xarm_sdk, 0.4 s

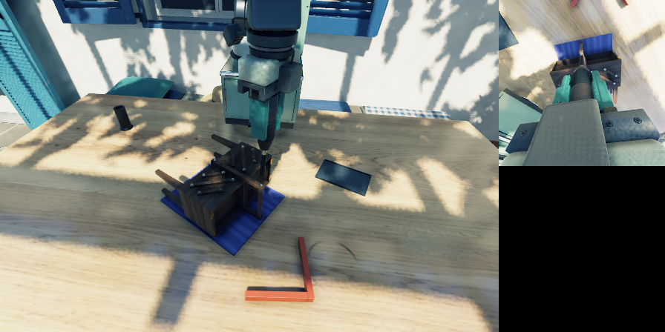R 455 43 278, 0 0 -100, 87 -50 0, 32. Camera 816 61 502, -74 -9 -66, -14 99 1
arm.set_servo_cartesian([454.5, 43.4, 278.2, 179.9, 0.0, 60.1])
arm.set_gripper_position(291)

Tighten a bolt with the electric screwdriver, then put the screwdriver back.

arm.set_servo_cartesian([454.0, 42.5, 257.5, 179.9, 0.0, 60.1])
arm.set_gripper_position(201)
